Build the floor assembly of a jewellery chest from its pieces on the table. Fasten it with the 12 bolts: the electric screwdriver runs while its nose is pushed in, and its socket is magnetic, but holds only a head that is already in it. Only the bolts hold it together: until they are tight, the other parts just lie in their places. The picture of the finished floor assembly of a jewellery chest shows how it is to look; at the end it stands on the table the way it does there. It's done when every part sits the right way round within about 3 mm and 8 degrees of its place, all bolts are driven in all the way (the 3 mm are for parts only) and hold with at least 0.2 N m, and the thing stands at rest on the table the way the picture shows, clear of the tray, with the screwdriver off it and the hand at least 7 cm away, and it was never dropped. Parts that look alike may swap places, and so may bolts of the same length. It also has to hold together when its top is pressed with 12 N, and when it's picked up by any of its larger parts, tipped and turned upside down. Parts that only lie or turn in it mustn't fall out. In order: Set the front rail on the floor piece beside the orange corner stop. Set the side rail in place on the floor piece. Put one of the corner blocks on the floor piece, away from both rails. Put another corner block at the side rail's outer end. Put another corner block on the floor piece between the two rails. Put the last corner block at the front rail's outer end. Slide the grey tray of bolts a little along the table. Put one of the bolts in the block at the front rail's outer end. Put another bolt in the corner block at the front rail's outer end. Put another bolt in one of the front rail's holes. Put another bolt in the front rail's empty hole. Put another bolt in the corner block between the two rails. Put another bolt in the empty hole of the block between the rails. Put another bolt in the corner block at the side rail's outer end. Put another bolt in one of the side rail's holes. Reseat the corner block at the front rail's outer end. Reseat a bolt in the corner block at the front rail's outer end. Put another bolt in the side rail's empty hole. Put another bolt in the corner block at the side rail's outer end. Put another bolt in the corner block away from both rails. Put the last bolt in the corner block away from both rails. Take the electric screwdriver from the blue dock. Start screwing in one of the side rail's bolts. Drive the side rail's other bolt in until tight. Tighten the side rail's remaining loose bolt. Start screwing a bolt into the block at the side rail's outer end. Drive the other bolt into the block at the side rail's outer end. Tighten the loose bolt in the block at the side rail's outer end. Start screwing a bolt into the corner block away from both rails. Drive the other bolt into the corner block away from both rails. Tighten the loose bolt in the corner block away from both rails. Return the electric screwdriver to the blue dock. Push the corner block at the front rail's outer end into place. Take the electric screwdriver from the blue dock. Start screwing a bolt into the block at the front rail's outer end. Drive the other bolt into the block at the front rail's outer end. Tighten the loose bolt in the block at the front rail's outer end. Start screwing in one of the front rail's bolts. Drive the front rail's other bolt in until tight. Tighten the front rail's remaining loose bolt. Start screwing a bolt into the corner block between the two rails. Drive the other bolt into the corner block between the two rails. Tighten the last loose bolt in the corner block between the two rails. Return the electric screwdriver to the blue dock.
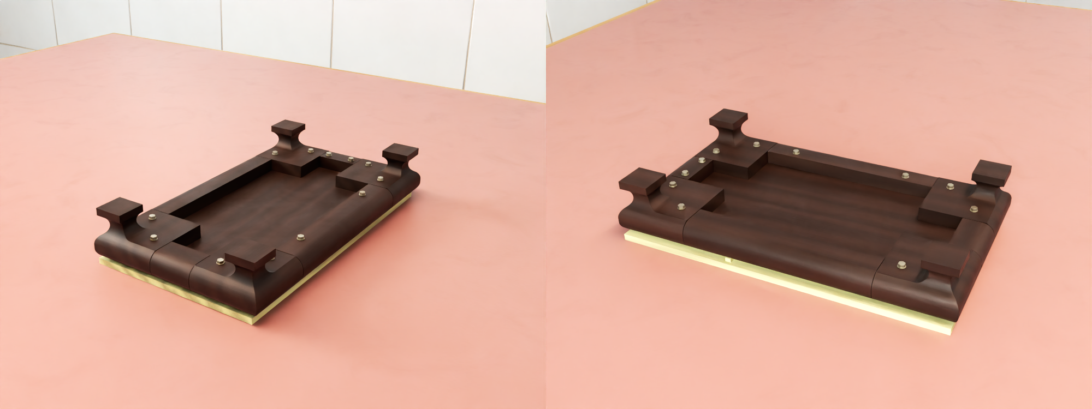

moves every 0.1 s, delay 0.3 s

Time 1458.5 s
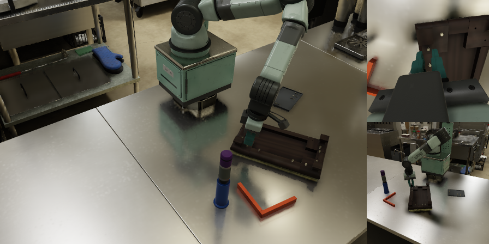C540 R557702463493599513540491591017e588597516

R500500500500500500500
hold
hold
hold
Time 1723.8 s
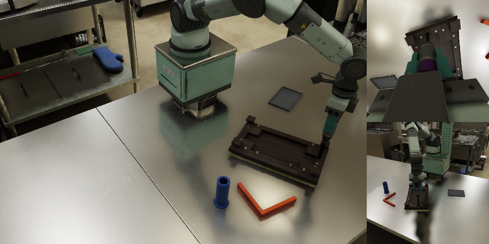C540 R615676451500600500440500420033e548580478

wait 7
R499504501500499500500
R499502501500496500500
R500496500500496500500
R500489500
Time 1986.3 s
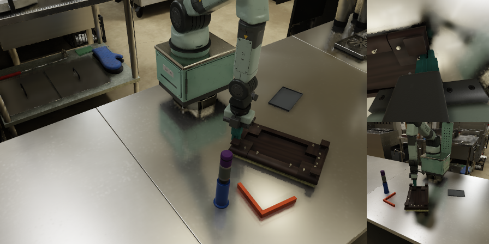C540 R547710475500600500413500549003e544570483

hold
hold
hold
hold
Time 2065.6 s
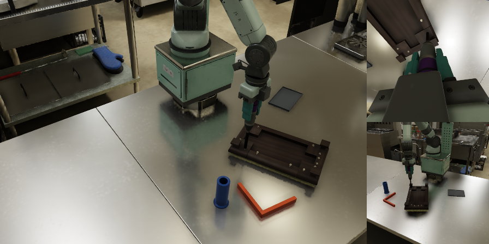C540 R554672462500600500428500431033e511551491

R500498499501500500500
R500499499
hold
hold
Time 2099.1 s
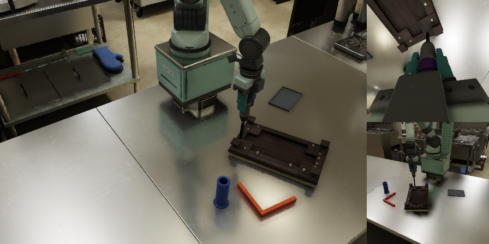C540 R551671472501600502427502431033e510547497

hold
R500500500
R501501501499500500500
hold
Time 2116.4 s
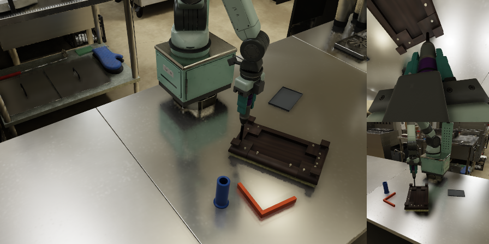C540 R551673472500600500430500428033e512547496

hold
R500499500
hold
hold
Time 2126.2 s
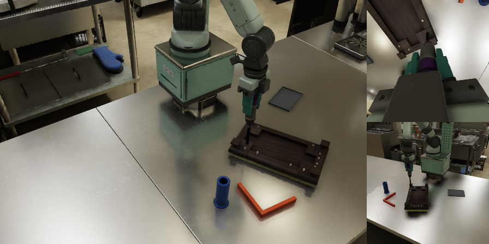C540 R553668462503600499430501428033e507548494

R500503500
R499501500
R500500501
R500500501499500500500
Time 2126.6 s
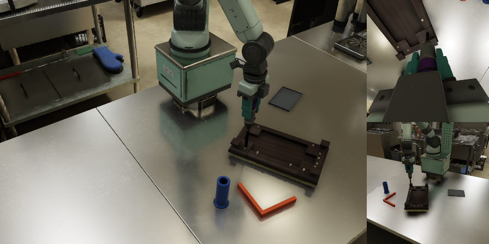C540 R553671462503600499431502428033e508550492

hold
R500500500
hold
R500500501499500501500
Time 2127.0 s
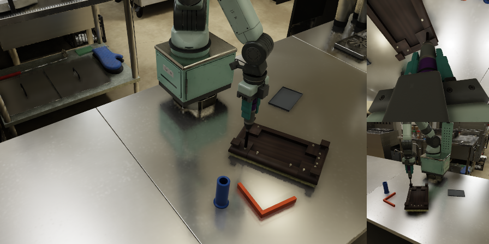C540 R553671462503600499431501428033e509550492

hold
R501500501
hold
R500501501
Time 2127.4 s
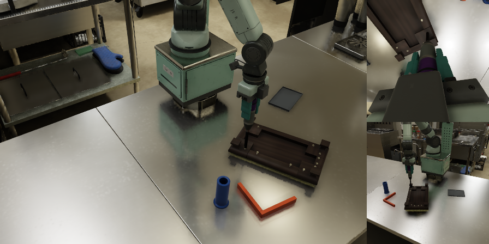C540 R553672463502600498431500428033e510550493

R499502501
R500503501
R500503501
R500504501
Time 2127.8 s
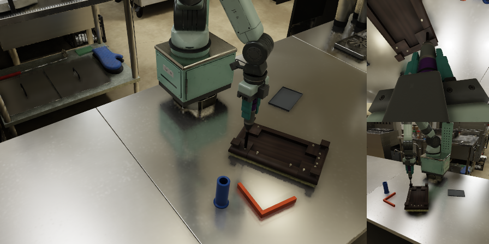C540 R553672463502600498431500428033e510550492

R500505500500500500500
hold
hold
R499503501
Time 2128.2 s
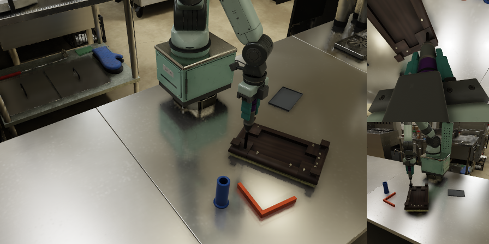C540 R553673463502600497431499428033e511550492

hold
hold
hold
hold
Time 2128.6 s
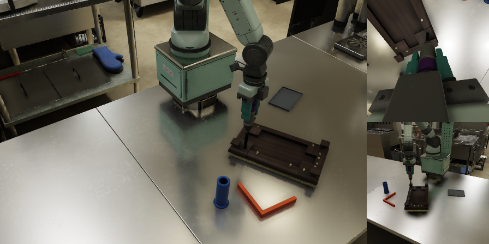C540 R553674463502600497431499428033e511550492

hold
hold
hold
hold
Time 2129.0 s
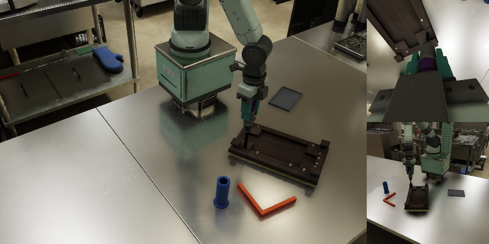C540 R553674463502600497431499428033e511550492

hold
hold
hold
hold
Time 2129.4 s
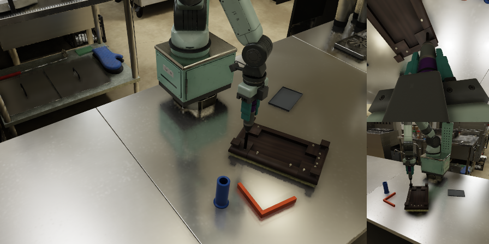C540 R553674463502600497431499428033e511550492

hold
R500503500
hold
R500504501
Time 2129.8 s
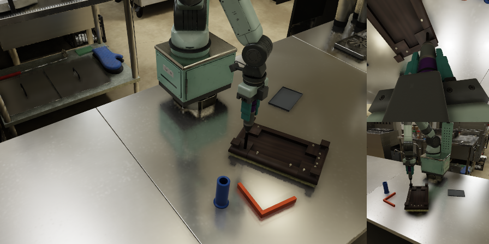C540 R553674463502600497431499428033e511550492

R499505501
hold
R499503501500500500500
R500503501
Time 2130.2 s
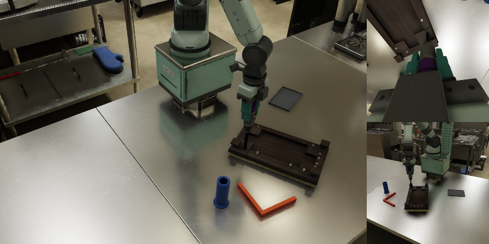C540 R553674463502600497431499428033e511550492

hold
hold
R499504500
hold
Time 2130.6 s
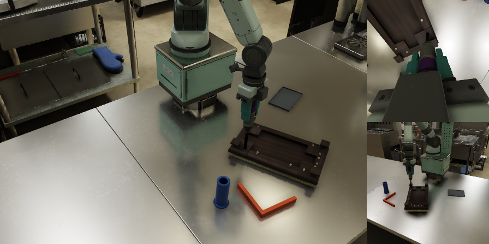C540 R553674463502600497431499428033e511550492

hold
hold
hold
hold
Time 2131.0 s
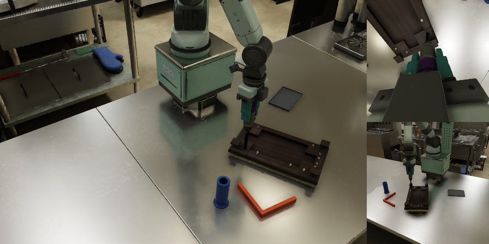C540 R553675463502600497431499428033e511551491

hold
hold
hold
hold
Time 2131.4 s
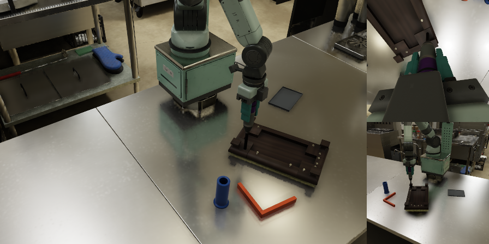C540 R553675463502600497431499427033e511551491

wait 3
R499501501500498500500
R499498501500496500500
R500492500
R500487499
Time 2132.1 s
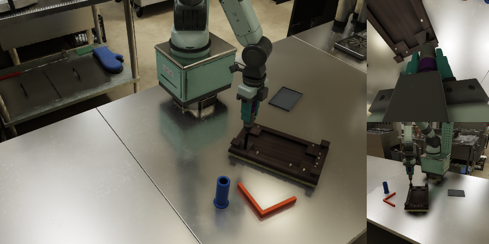C540 R553674463502600497432499427033e511550492

R500489499500499500500
hold
hold
hold
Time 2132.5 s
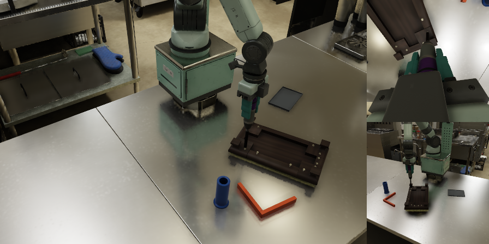C540 R553670463502600497434499425033e509549494

hold
R501497500
R504493498
R508489494501500500500
R516489487
R522492484501500500500
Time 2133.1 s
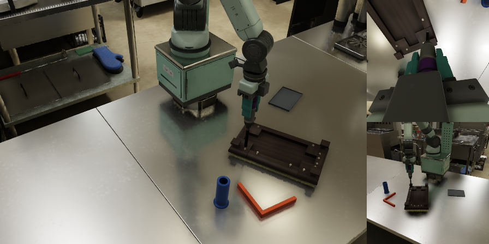C540 R554669463502600497434499425033e509548494

R519497487501500500500
R513499490501500499500
R506500495
hold
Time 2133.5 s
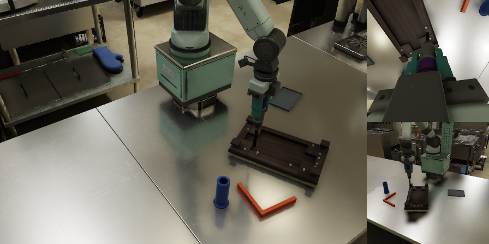C540 R562666457502600499434501425033e511551491

hold
hold
hold
hold
hold
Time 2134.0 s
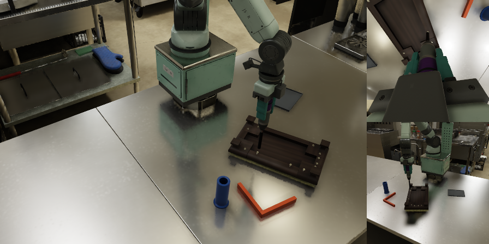C540 R563666456503600500434502425033e512552489

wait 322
R500501499500500501500
R501503499501500501500
R501506500501500501500
R501508499501500501500
R500507499501500501500e501507492
R500505500
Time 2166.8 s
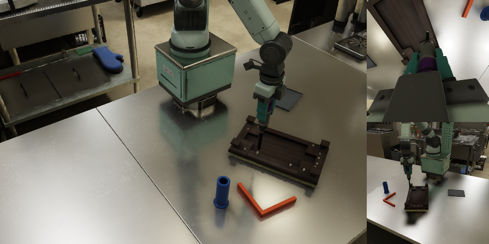C540 R564669456501600501434501425033e513554488

R500502501
R500500501
R500500501499500500500
hold
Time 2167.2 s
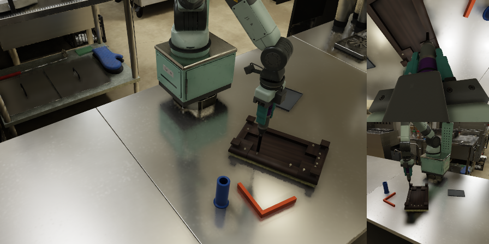C540 R564671456501600502434502425033e513556486

hold
R500500500
R500500501499500501500
hold
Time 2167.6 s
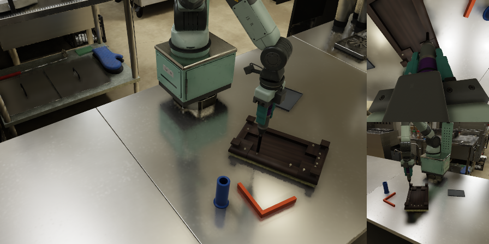C540 R564671456501600501434501425033e514555486

R500500501
R500501501
R500501501
R499502501499500500500
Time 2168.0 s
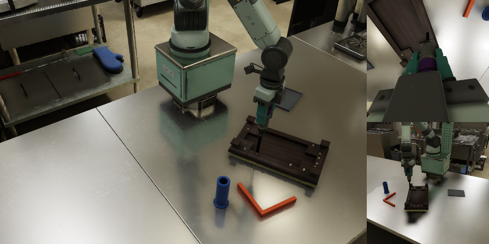C540 R564671456500600500434500425033e514555486

R499504501
R499505501
R499506501
hold
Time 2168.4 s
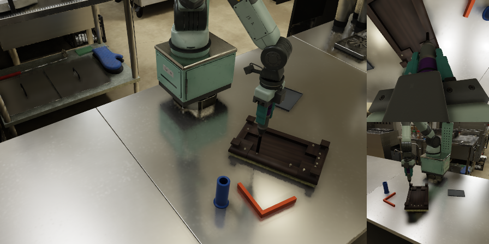C540 R564672457500600499434499425033e515555487

R499504500
hold
hold
R499504500
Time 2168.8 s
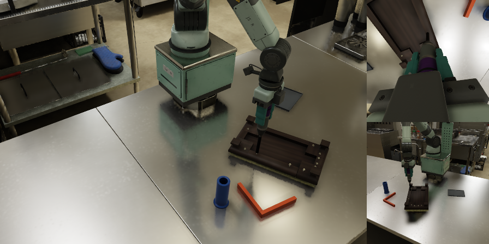C540 R563673457500600499434499425033e515555487

hold
hold
R500503500
hold
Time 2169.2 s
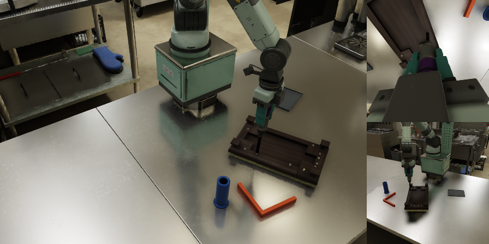C540 R563673457500600499434499425033e515555486

hold
hold
hold
R500503501
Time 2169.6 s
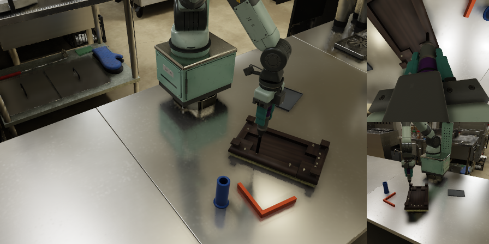C540 R563673457500600499434499425033e515555486

hold
hold
R499503500
hold
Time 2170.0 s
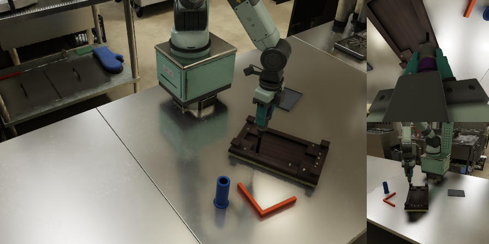C540 R564673457500600498434499425033e516555486

R499502500500498500500
R500499501500496500500
R500493500
R500488500501499500500
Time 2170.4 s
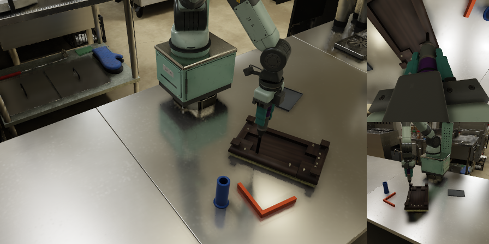C540 R563673457500600499435499424033e515555486

R501487499501499500500
hold
hold
hold
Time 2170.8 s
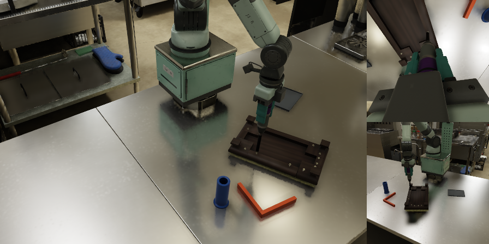C540 R564669457500600499437500422033e514554488

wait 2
R503497498
R508494494
R517491489
R525491484
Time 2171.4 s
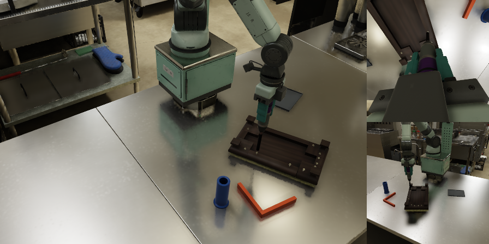C540 R564669456500600499437500422033e514554488

R530494482501500500500
R532497480
R531499480e516521483
R531500481500500499500
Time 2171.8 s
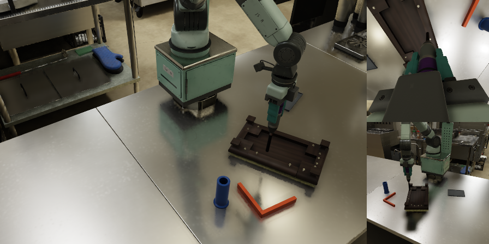C540 R576666449500600501437500422033e519558484

R524501486501500499500
R516502490
R508501494
R503500498
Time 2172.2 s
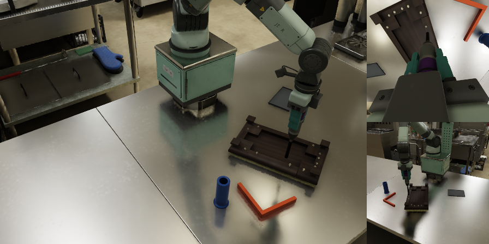C540 R588666442500600502437502422033e526567478

hold
hold
hold
hold
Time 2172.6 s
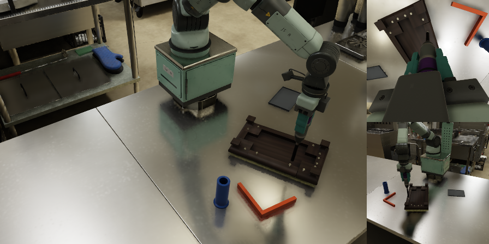C540 R589666441501600501437502422033e528568477

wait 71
R499501501
R498504501
R498506501
R498507501
R499507501
R500505500
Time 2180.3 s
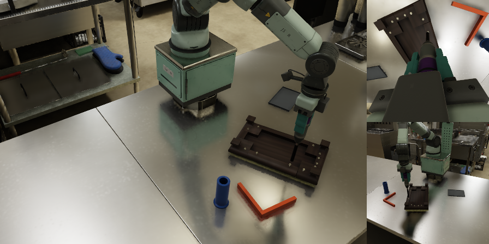C540 R589668442501600501437502422033e527569477

R500502501
R500500501
R500500500499500500500
R500500500
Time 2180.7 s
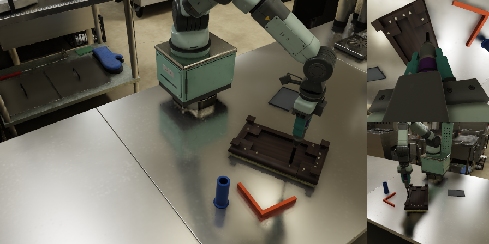C540 R588671442501600501437502422033e528570476

hold
R500500501
R500500501499500500500
hold
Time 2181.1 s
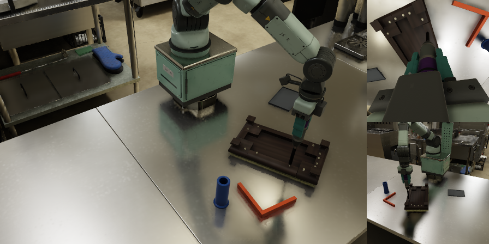C540 R588671442501600501437501422033e528569476

R500500501
R500501501
R500502501
R499503501500500501500
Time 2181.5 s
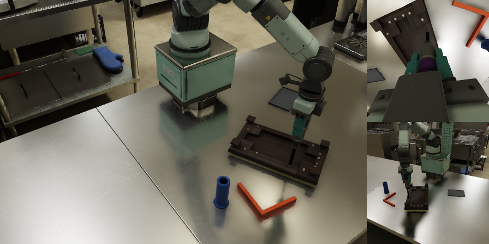C540 R588671442501600500437500422033e528569477

R499505501
R499506501
R499506501
hold
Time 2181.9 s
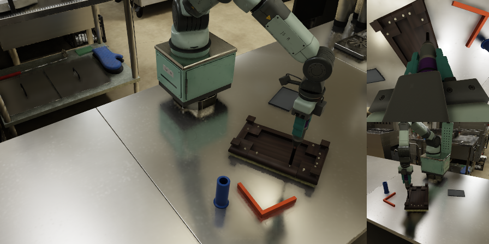C540 R588672443500600499437499422033e529569477

hold
R498505500500500501500
hold
hold
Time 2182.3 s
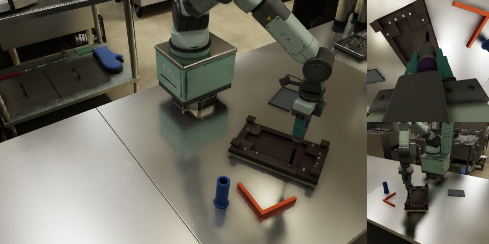C540 R589672443501600499437500422033e529569477

hold
R499505501
hold
R499504501
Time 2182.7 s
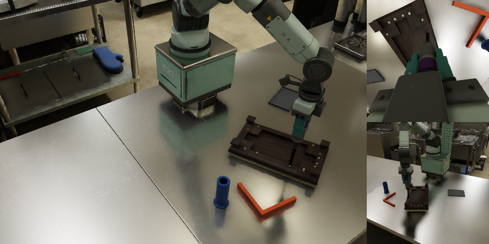C540 R588672442500600499437499422033e529569477

R499504500
hold
hold
hold
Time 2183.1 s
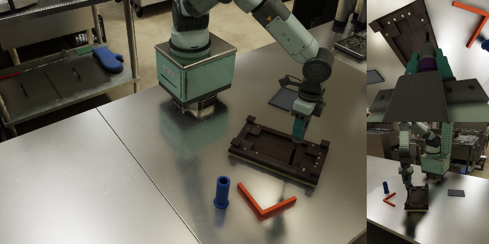C540 R588673443500600498437499422033e529569477

hold
hold
hold
hold
